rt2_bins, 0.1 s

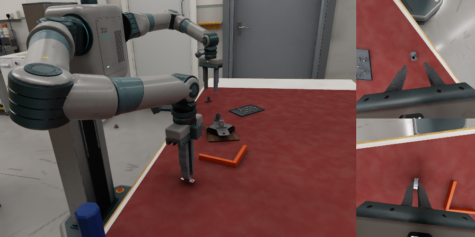R 489 -310 41, 0 0 -100, 26 96 0, 14. L 429 475 73, 0 0 -100, -86 52 0, 60. Base. Camera 672 -957 488, -28 88 -38, 96 27 -6

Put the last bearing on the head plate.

0 129 134 139 128 130 130 255 128 128 128 128 128 128 136 128 128 128
